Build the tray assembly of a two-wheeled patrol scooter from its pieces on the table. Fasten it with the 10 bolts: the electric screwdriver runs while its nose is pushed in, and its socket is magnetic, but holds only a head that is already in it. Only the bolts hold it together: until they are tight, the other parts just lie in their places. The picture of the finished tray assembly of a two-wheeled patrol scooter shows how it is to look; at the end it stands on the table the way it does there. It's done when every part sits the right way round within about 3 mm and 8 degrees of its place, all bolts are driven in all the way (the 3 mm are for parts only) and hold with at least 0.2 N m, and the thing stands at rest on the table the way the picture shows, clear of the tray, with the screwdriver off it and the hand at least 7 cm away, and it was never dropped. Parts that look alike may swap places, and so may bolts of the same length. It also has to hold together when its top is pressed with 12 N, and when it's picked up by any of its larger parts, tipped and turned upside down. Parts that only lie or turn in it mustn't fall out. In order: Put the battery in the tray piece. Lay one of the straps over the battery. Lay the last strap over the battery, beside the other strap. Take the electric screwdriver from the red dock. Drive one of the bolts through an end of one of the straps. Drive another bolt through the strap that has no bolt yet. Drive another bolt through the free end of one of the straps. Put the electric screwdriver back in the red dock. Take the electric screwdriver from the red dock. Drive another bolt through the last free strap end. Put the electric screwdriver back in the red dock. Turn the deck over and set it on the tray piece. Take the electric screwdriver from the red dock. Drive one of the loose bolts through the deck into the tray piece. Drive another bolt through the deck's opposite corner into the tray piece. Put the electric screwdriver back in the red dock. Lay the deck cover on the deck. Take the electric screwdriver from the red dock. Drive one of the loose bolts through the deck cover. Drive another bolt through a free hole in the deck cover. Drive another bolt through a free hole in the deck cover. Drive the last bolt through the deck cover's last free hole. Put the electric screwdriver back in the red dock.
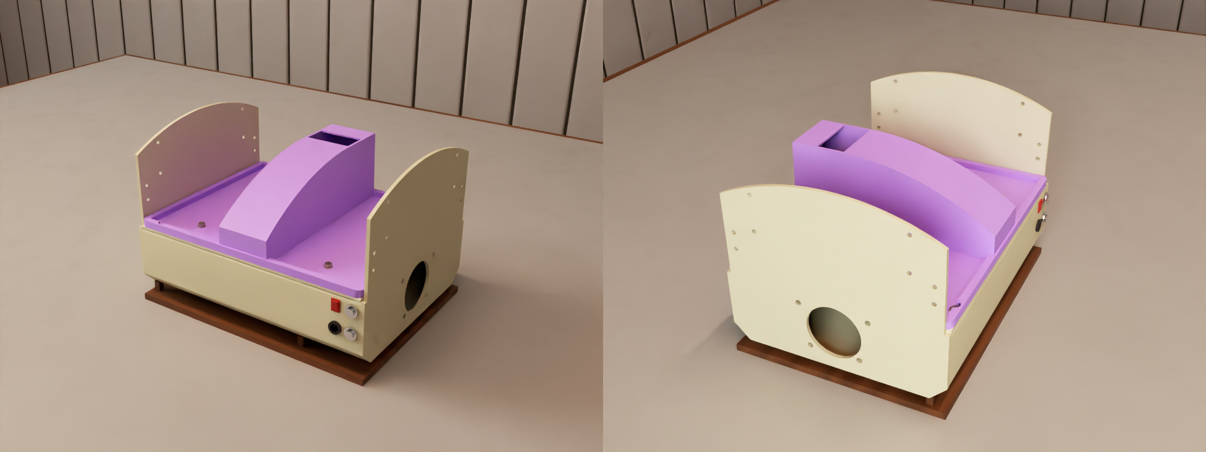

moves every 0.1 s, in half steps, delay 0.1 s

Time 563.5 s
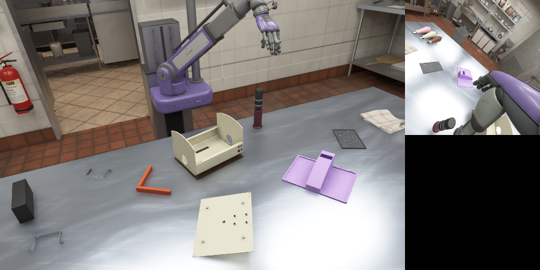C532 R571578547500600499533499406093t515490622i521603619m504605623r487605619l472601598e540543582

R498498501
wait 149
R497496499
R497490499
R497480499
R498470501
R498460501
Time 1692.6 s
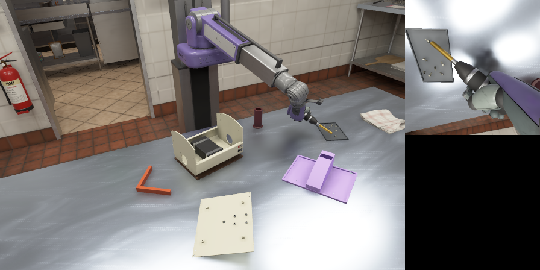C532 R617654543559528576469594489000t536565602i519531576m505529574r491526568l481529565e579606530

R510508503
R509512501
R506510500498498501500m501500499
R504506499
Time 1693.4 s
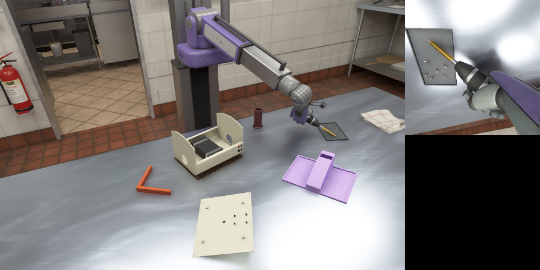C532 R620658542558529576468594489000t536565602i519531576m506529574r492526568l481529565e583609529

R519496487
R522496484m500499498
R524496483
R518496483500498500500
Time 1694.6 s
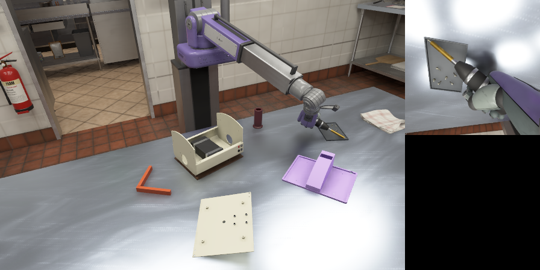C532 R623657533545528585470594484000t536565602i519531576m505529574r492526568l481529564e591609517

R490498489498488501500
R490496489500488500500
R490496489501488502500
R492496490499490503500
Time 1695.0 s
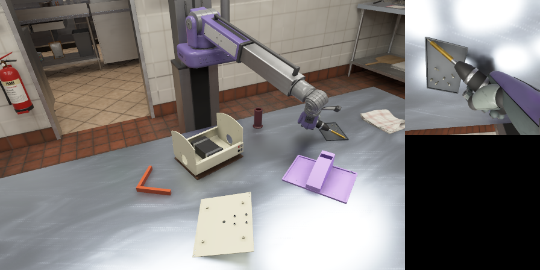C532 R622657531538528588472594482000t536565602i519531576m506529574r492526568l481529564e592609514

R495496491498492501500
R496498493500492500500l504501497
R496498495500494500500
R499496496
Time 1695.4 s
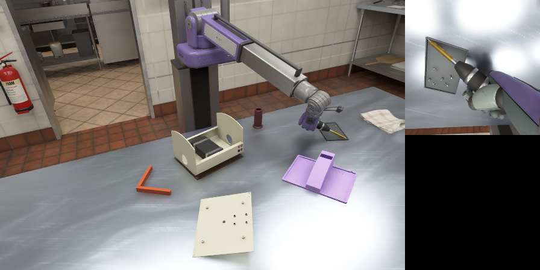C532 R621658529533528590473594480000t536565602i519531575m506529574r492526568l481529564e594609511

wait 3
R498498501m499501498
hold
hold
Rr499502486
hold
R494496502
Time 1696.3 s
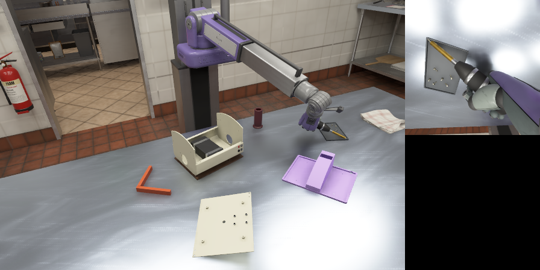C532 R621658529532528590473594480000t536565602i519531576m505529574r491526568l481529564e594609511

R491494503m501500499
R484492503
R482492504m501499499
R486494503
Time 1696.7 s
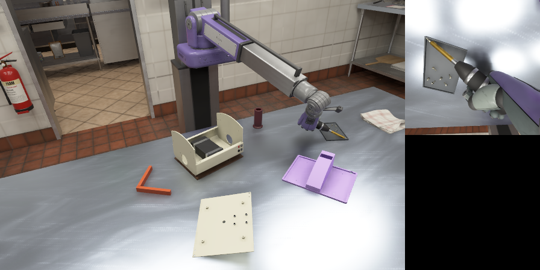C532 R619657530532528590473594480000t536565602i519531576m506529574r491526568l481529564e592609512

hold
Rr500502486
hold
hold
Rm499500498
hold
hold
hold
hold
hold
hold
Rm501500499
hold
hold
hold
hold
hold
hold
hold
hold
hold
hold
Rm499500499
hold
hold
hold
hold
hold
Rm501500499
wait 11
Rm499500498
hold
hold
hold
hold
Rr499502485
Rm501499499
hold
hold
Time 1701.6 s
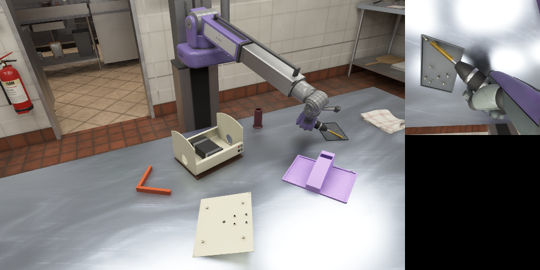C532 R618657530532528590472594481000t536565602i519531576m506529574r491526568l481529564e592609512

hold
hold
hold
Rm500500498
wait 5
Rm500501499
Rr500502486
hold
R499496503
R501496504l503502496
R502496506498504501500
R504496507498506501500
R505496509499508498500
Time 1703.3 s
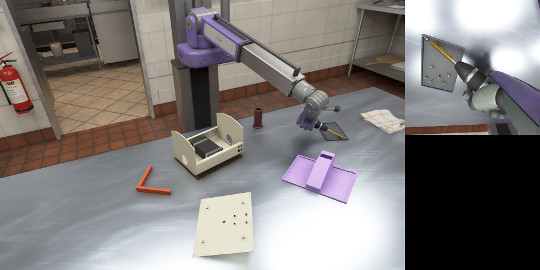C532 R619657530533528590472594481000t536565602i519531576m506529574r492526568l480529564e592609513

R505496509499508498500m500500499l504501497
R505498509497508499500
R505498509498508501500m499499498
R507498508498508501500
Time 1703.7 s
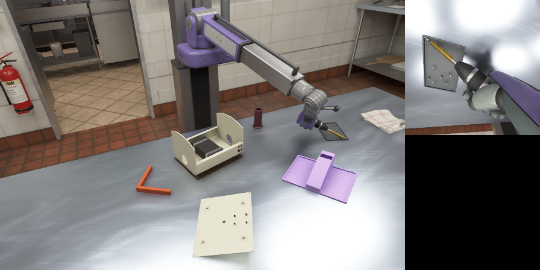C532 R621657532538528588471594482000t536565602i519531576m506529574r492526568l480529564e592609515

R507496508499508498500
R505496509499508498500m500500499
R505496509498508501500l504500497
R505496509498508501500
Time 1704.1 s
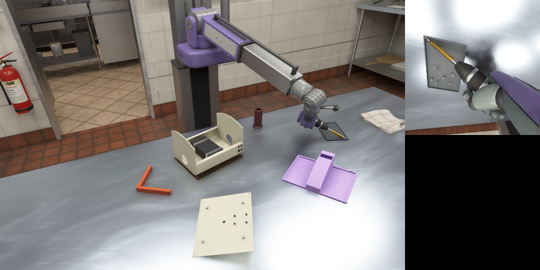C532 R622657533543528586470594484000t536565602i519531576m505529574r492526568l481529564e591609517

R505498509498508501500m501500499
R504498507499508498500
R506496506499508498500
R506496504
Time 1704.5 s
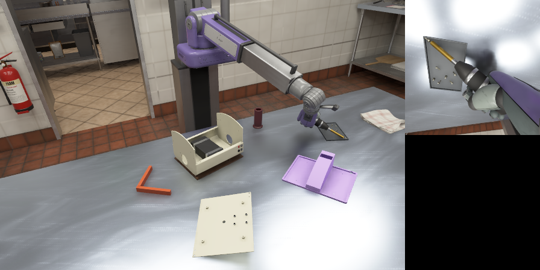C532 R624657535548528583470594486000t536565602i519531576m506529574r492526568l481528564e591609519

R506496500498502501500
R506498498
hold
hold
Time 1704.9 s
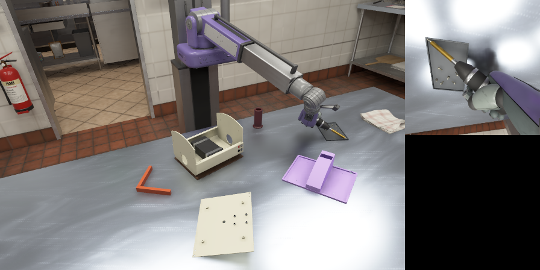C532 R626657535549528582469594486000t536565602i519531575m506529574r492526568l481528564e592609519

Rl504501497
hold
hold
hold
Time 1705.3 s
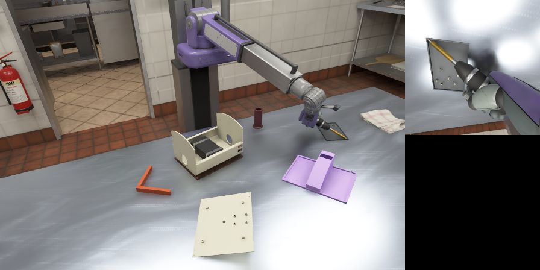C532 R626657535549528582469594486000t536565602i519531575m506529574r492526568l481528564e592609519

hold
hold
Rm499500499l503502497
hold
R498496501
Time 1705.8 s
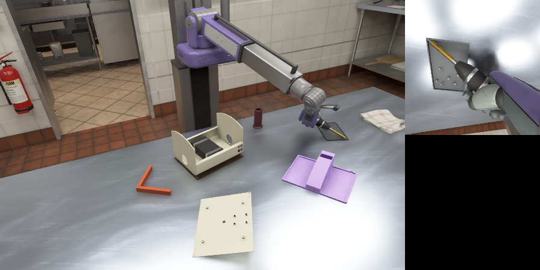C532 R626657535549528582469594486000t536565602i519531575m505529574r492526568l481529564e592609519

hold
Rl504501496
R497498499494498502500m501500498
R497500499491496503500l504501497
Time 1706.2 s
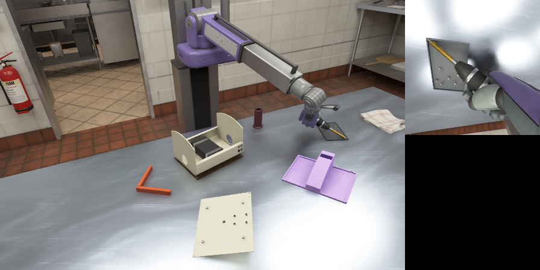C532 R626657535549528582469594486000t536565602i519531575m505529574r492526568l480529564e592609519

R496500499485494507500
R496502499484492508500
R494504500478488510500
R493506498474486511500
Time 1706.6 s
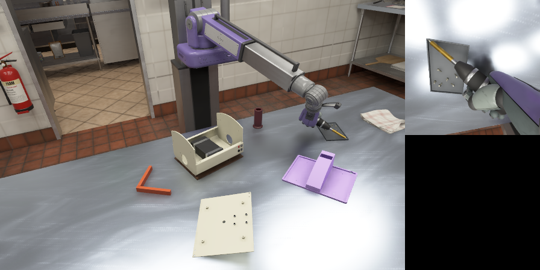C532 R625659534544538582466591476000t536565602i519531575m506529574r492526568l481529564e595606522

R490506497471484514500l504500497
R490506497471484514500
R490506497471484514500
R490506497471484514500m500500499
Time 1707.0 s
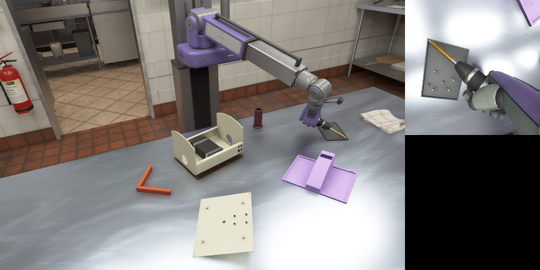C532 R623661533531556577462581456000t536565602i519531575m506529574r492526568l481528564e600603528

R492506494471484514500
R491504492469484515500
R492504494469484515500
R493504492471484514500
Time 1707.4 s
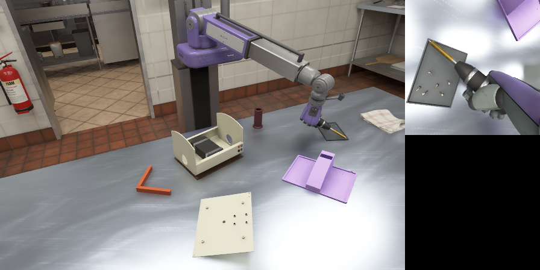C532 R621663532516573567460567437000t536565602i519531575m506529574r492526568l481528564e604601536

R493504492470484512500l504501497
R493502492470484512500
R493502492471484514500
R492502490471484514500
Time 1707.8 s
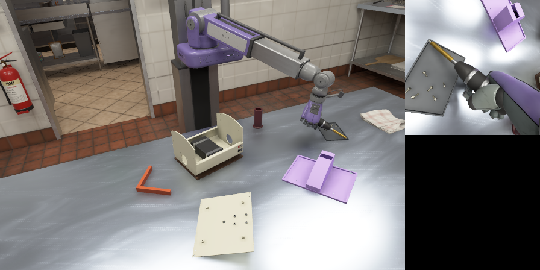C532 R619665529502585553463550422000t536565602i519531575m506529574r492526568l481528564e607602544

R494502489471484514500
R494500489470484512500
R492500490469482515500l503502497
R492500490471484514500i501499477
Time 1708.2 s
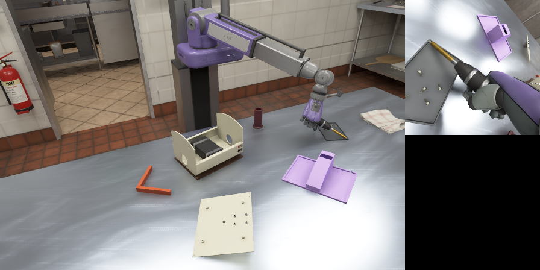C532 R618666527490592537467532411000t536565602i519531575m506529574r492526568l481528564e609603550

R495498491480488509500
Rm499500499l504501497
hold
hold
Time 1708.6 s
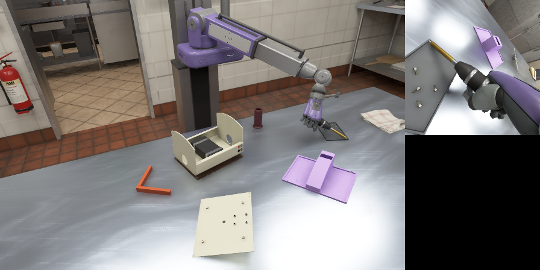C532 R616666525481595523473518405000t536565602i519531575m505529574r492526568l480529564e610605556

hold
hold
Rm501500498
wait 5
R497496503
R493496504
R487494506i500499477
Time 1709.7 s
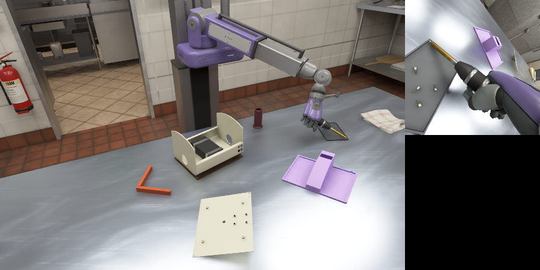C532 R616666525481595523473518405000t536565602i519531575m506529574r492526568l481529564e610605556

R485494505
R485494505
R491494503
hold
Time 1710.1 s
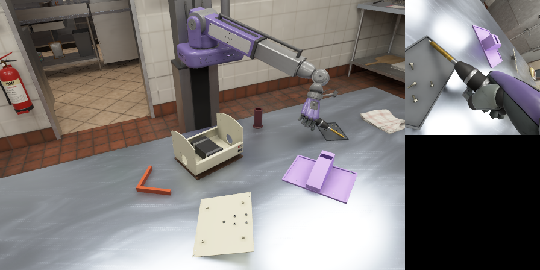C532 R614666526481595523473518405000t536565602i519531575m506529574r492526568l481529564e608605557

hold
hold
hold
Rm500499499
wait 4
Rm500500498
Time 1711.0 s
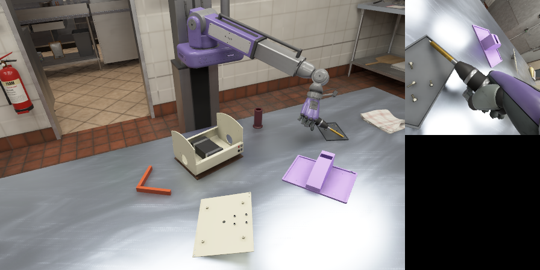C532 R614666526481595523473518405000t536565602i519531575m506528574r492526568l481529564e608605557

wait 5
Rm500501499
hold
Rl504500498
hold
hold
hold
Rm500500498
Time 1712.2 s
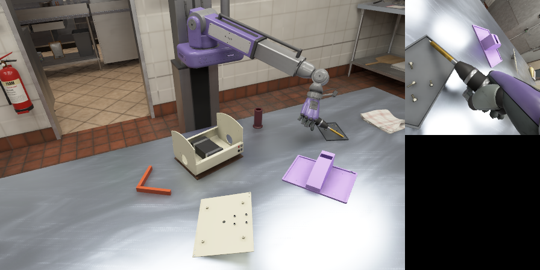C532 R614666526481595523473518405000t536565602i519531575m506529574r492526568l481528565e608605557

Rl504501497
Ri500500477
hold
Rl504502497
hold
hold
hold
Rm500499498
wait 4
Ri501500478
hold
Rm500500499
hold
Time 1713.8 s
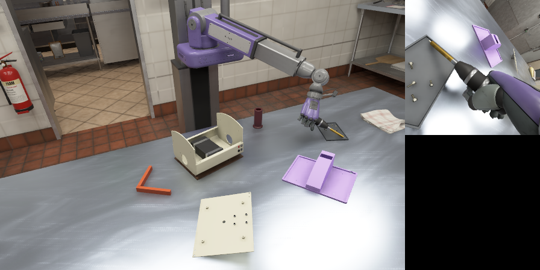C532 R614666526481595523473518405000t536565602i519531575m505529574r492526568l481529564e608605557

hold
hold
hold
hold
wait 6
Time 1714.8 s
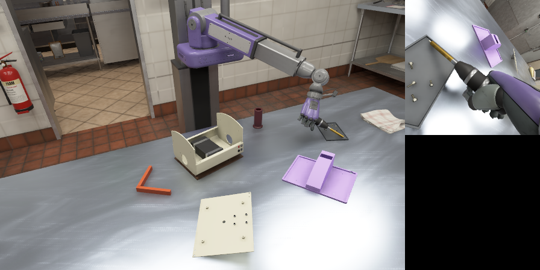C532 R614666526481595523473518405000t536565602i519531575m505529574r492526568l481529564e608605557

hold
Rm500501498
hold
Rr500502487
hold
hold
Rm500500499
hold
hold
hold
Ri500500478
Rm500499498
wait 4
